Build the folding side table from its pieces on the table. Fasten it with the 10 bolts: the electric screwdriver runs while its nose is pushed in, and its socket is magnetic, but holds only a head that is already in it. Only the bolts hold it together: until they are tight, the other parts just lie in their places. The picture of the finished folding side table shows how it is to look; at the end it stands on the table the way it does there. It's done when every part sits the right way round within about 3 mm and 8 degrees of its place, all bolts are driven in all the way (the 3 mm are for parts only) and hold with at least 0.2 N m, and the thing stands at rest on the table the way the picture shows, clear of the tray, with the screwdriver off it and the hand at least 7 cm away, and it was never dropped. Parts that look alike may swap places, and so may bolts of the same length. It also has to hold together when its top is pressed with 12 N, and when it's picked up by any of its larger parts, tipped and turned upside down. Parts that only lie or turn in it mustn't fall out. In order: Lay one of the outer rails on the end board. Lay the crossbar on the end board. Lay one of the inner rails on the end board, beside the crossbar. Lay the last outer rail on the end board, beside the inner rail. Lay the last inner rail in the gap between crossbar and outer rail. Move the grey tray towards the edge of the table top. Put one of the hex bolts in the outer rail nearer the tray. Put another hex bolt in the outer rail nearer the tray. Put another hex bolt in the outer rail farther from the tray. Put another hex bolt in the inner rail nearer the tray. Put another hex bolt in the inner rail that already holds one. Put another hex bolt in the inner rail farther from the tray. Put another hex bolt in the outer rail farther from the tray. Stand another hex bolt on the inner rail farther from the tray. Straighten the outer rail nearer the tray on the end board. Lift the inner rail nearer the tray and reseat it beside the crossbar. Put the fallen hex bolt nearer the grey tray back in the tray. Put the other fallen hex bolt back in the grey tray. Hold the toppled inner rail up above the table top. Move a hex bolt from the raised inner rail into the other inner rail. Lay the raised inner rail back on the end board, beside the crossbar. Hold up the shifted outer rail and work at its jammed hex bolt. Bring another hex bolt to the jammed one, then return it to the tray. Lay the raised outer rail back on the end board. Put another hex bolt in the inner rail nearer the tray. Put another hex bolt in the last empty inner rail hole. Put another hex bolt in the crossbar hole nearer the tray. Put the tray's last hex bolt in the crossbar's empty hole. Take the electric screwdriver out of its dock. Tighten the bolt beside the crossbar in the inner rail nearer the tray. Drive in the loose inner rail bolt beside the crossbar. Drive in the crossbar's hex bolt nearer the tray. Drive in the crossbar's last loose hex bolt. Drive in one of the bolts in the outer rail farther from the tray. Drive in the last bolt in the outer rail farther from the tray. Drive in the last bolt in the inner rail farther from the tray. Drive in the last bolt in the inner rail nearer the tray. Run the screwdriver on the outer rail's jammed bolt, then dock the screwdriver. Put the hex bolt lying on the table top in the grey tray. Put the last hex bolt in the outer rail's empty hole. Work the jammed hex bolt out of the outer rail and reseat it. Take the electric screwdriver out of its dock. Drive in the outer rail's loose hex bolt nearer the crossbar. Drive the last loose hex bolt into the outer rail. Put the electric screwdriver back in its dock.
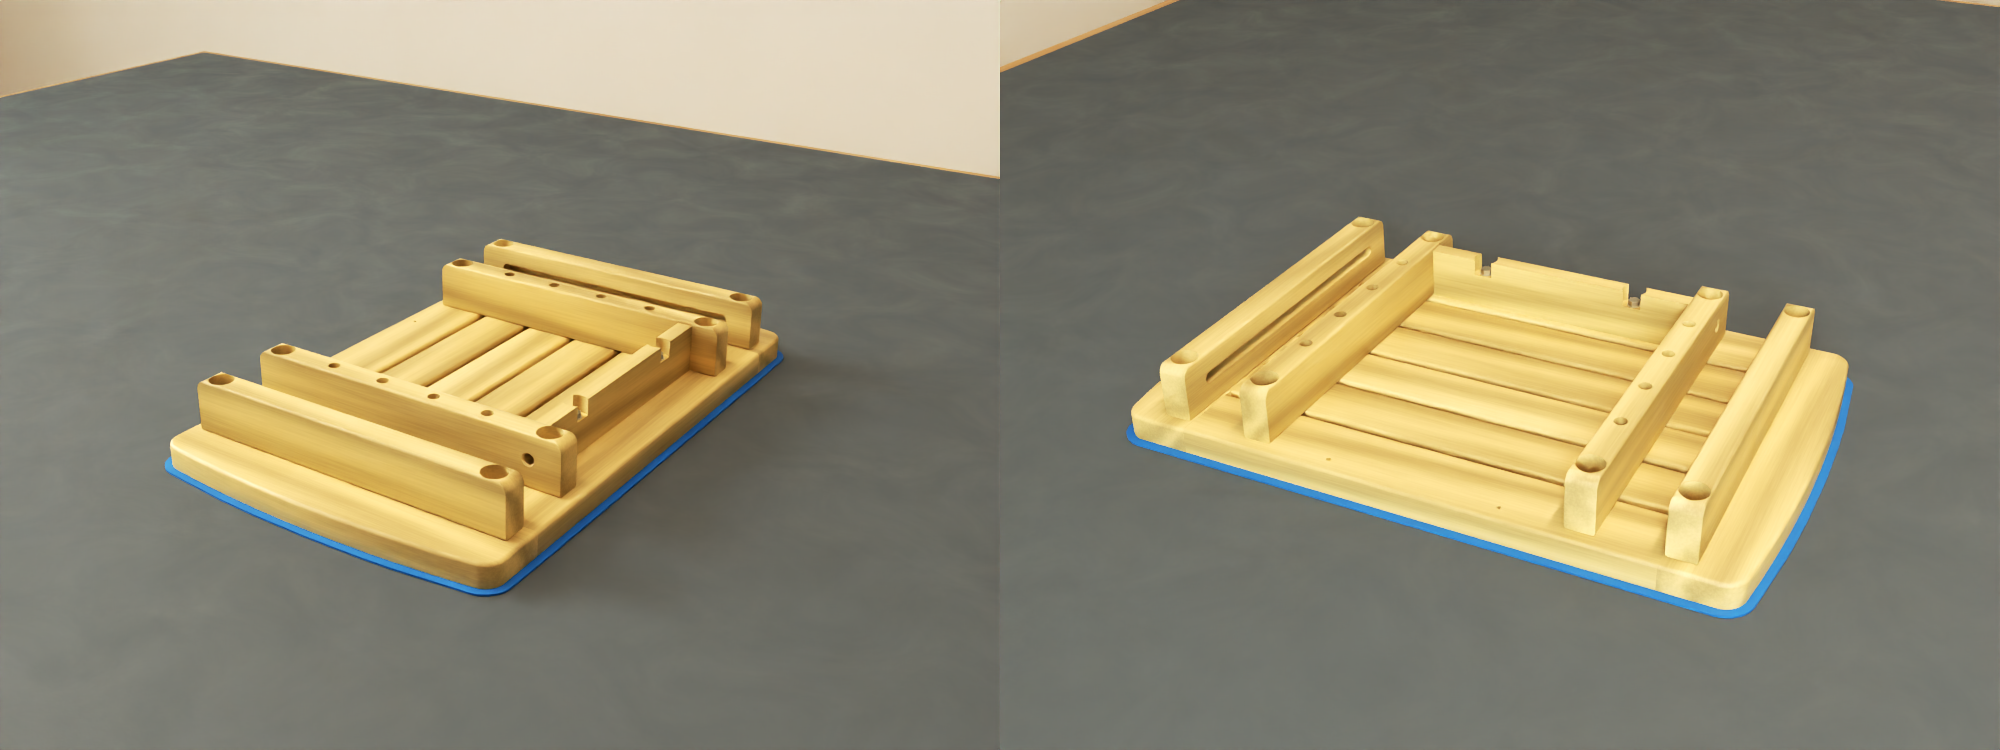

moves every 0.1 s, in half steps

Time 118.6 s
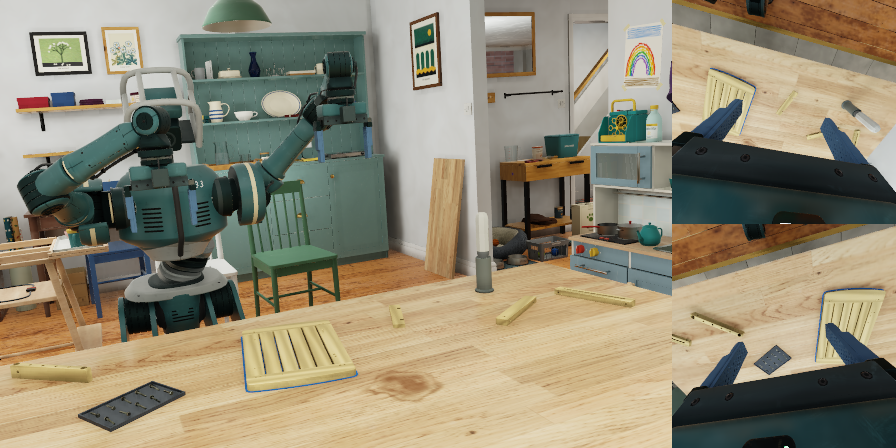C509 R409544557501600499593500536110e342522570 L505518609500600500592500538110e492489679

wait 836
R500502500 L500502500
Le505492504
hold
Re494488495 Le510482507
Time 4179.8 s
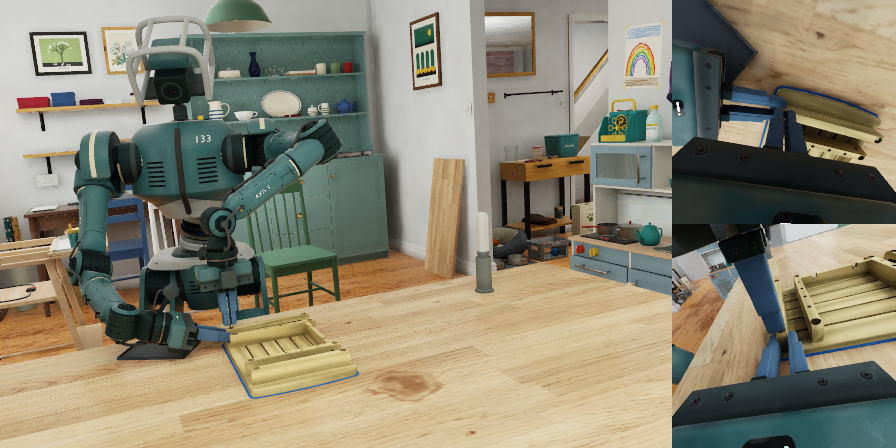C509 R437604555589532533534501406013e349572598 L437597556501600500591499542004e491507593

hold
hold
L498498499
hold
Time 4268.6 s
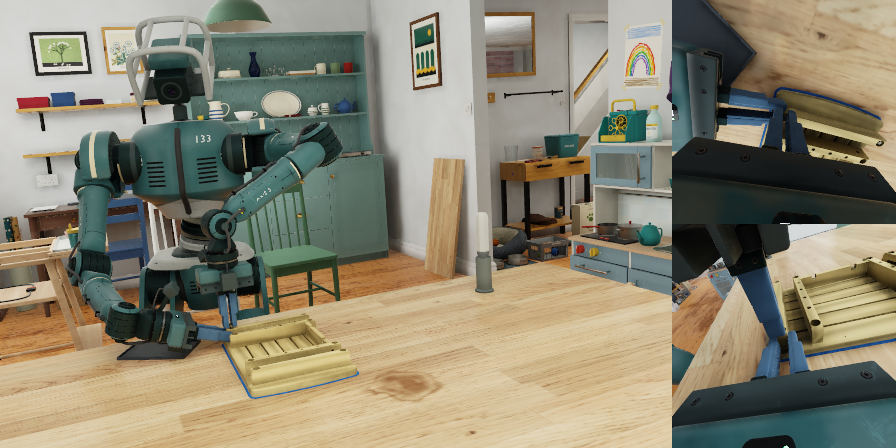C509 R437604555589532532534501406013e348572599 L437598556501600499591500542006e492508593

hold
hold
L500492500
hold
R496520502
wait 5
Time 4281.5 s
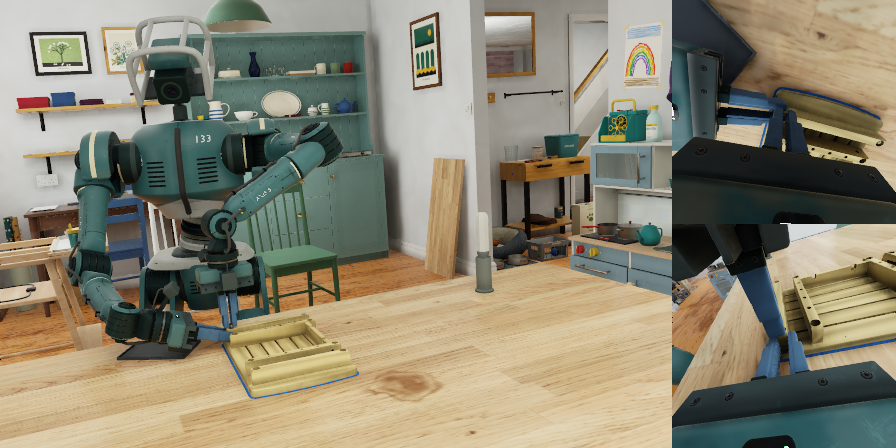C509 R437604555589532532534501406013e348572599 L437598556501600499591500542006e492508593

hold
hold
hold
hold
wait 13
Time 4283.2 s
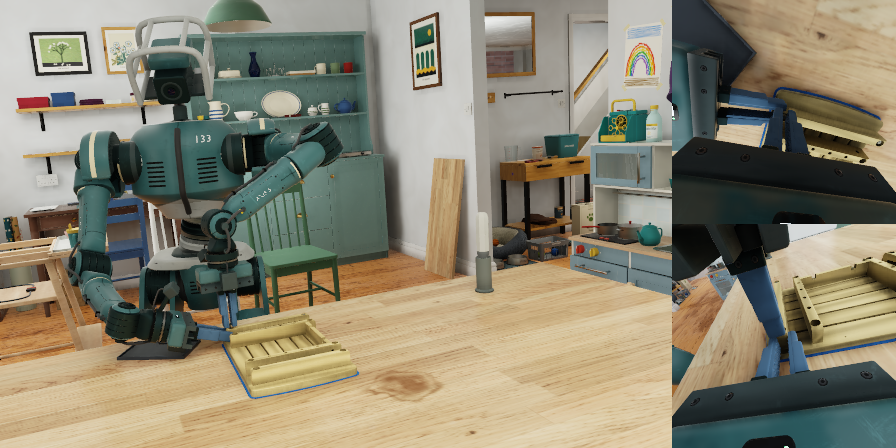C509 R437604555589532532534501406013e348572599 L437598556501600499591500542006e492508593

hold
hold
hold
hold
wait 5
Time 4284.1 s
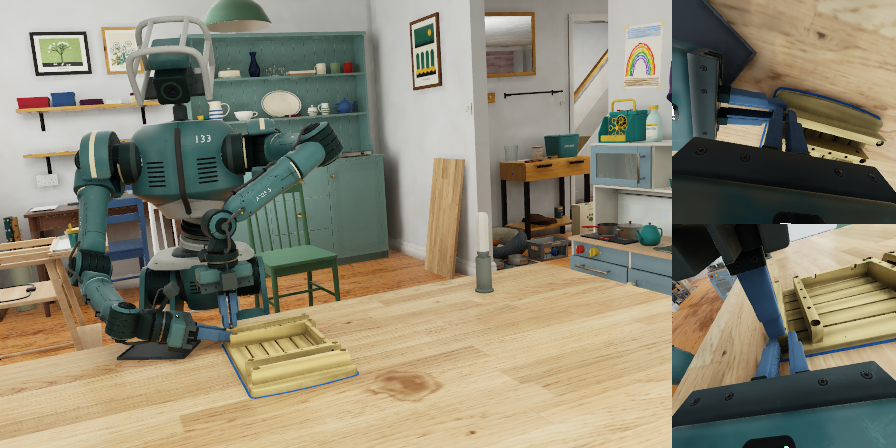C509 R437604555589532532534501406013e348572599 L437598556501600499591500542006e492508593

hold
hold
hold
hold
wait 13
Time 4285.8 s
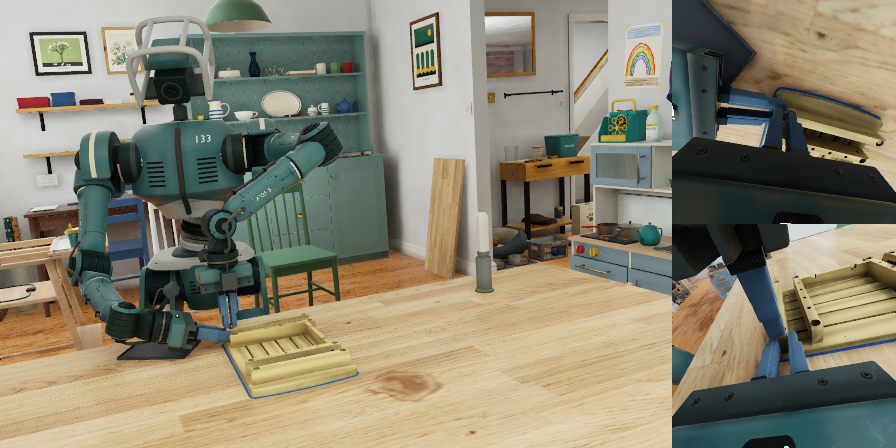C509 R437604555589532532534501406013e348572599 L437598556501600499591500542006e492508593

hold
hold
hold
hold
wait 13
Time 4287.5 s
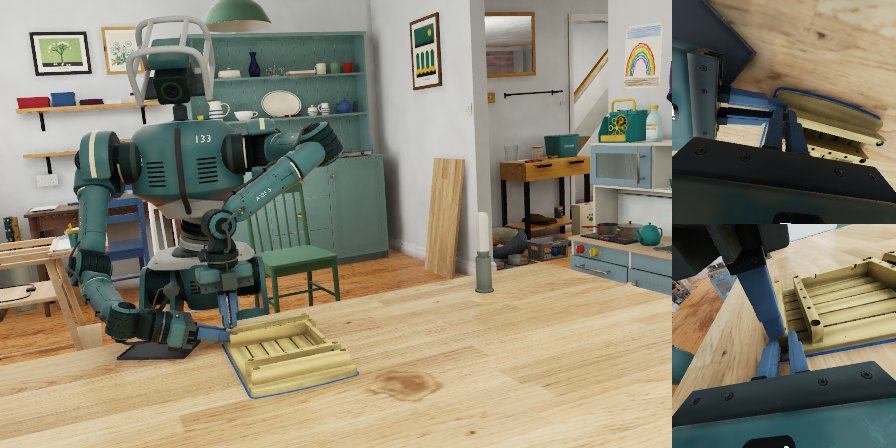C509 R437604555589532532534501406013e348572599 L437598556501600499591500542006e492508593

hold
hold
hold
hold
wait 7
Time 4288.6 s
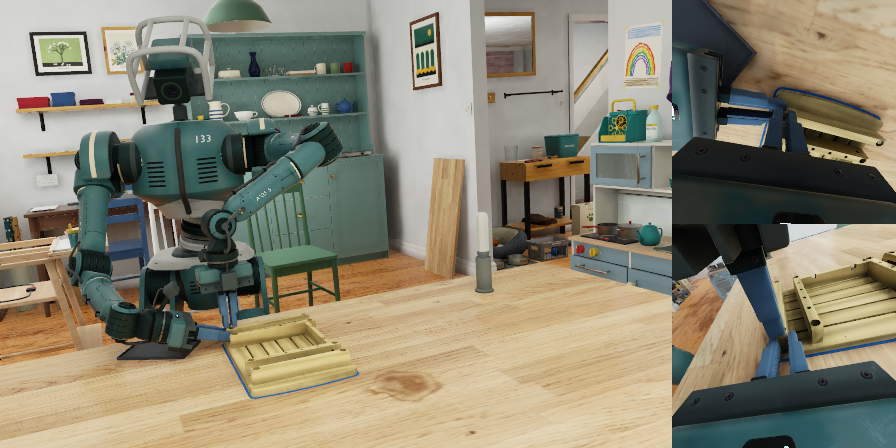C509 R437604555589532532534501406013e348572599 L437598556501600499591500542006e492508593

hold
hold
hold
hold
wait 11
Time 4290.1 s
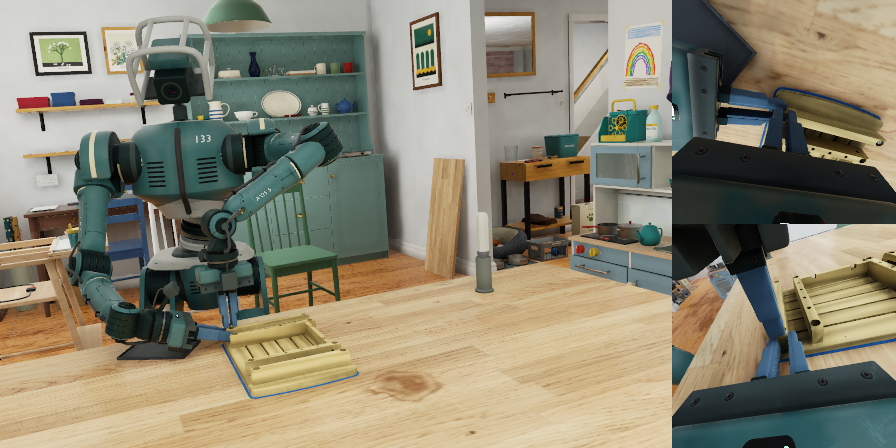C509 R437604555589532532534501406013e348572599 L437598556501600499591500542006e492508593

hold
hold
hold
hold
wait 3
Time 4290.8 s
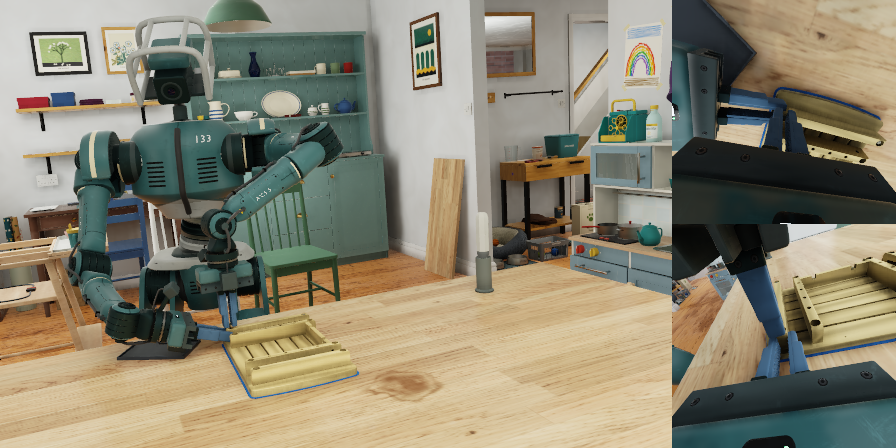C509 R437604555589532532534501406013e348572599 L437598556501600499591500542006e492508593

hold
hold
hold
hold
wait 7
